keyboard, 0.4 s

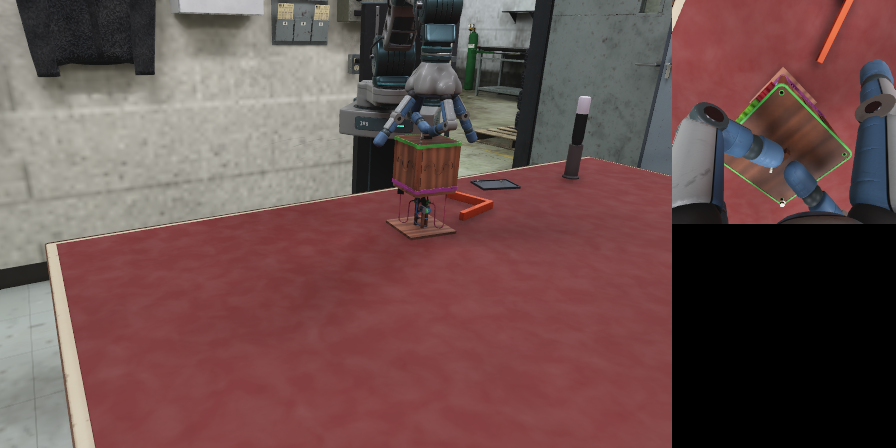R 197 217 1063, 0 100 0, 38 0 -92, 8, tips 0 -14 127, 108 0 151, 0 14 127, -115 0 146. Base. Camera 1169, 1 36 93, 100 -2 0

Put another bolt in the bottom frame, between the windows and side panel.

> a1 f1 s1 l1 z2 index 8 0 -7 ring -3 0 -3
